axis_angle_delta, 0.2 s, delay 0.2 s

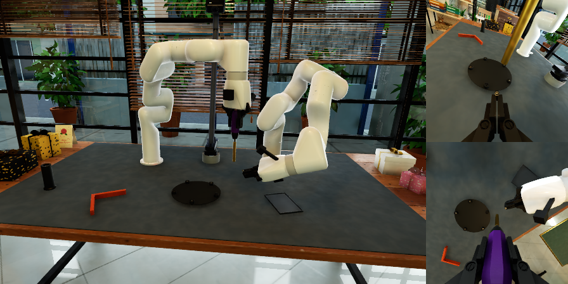R 434 133 330, 0 1 -100, 63 78 0, 29. L 444 196 128, -27 -89 -36, -94 16 30, 2. Camera 1378 137 528, -95 -9 -29, -10 100 2

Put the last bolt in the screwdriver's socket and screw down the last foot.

right position: 0.0 0.0 0.1; gripper: 0.0
left position: -0.2 -1.9 0.9; rotation: -0.70 -0.61 -0.36 20.9; gripper: 0.0
